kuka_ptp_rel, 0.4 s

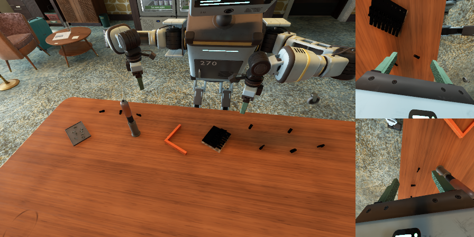R joints 132 85 -80 132 -74 105 -65, 343 -378 226, 0 1 -100, 92 40 0, 86. L joints 128 40 -89 128 -82 91 -18, 386 135 166, 0 0 -100, -96 28 0, 88. Torso joints 357. Base. Camera 994 -50 717, -65 -15 -74, -17 98 -5

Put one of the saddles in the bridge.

R: PTP_REL {A1 -5.49, A2 8.37, A3 -3.87, A4 -1.99, A5 -7.58, A6 -5.45, A7 21.01}
R: GRIP(78.1)
L: PTP_REL {A1 -5.31, A2 6.97, A3 -1.68, A4 5.88, A5 -6.49, A6 -1.48, A7 33.32}
L: GRIP(79.6)
SET_torso({t1 -1.4})
